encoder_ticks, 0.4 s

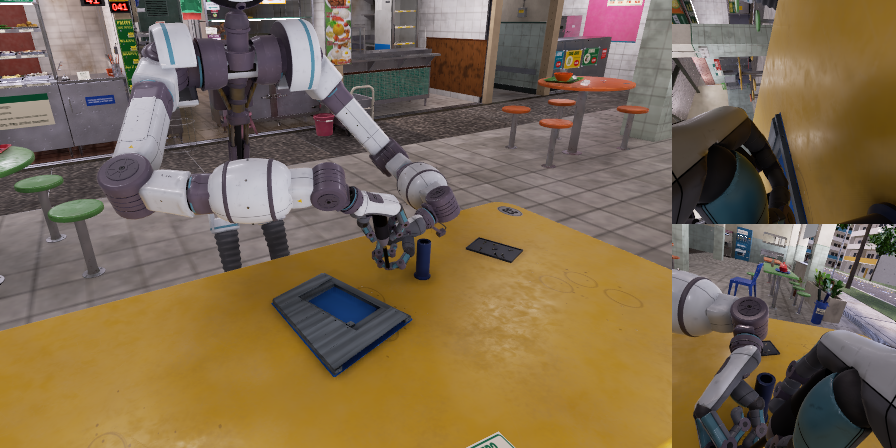R joints 78 23 -77 93 93 -47 -13, 604 195 936, -28 27 -92, 29 94 19, 24, tips 22 31 153, 35 74 155, 9 77 154. L joints 21 41 -12 97 103 -76 -150, 577 229 807, 59 -59 -55, 71 70 0, 0, tips 25 -51 133, 28 -67 135, 9 -56 81. Torso joints 519. Base. Camera 1529 -368 1458, -83 38 -42, 43 90 -3
2939,2314,1168,3103,3107,1512,1896,24,22,31,153,35,74,155,9,77,154,2292,2510,1908,3151,3225,1188,345,0,25,-51,133,28,-67,135,9,-56,81,519,0,0,2048

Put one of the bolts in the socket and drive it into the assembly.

2961,2331,1131,3153,2956,1550,2177,9,24,64,142,32,60,150,8,61,147,2292,2511,1907,3151,3224,1189,346,0,24,-53,132,28,-64,133,9,-56,80,519,0,0,2048
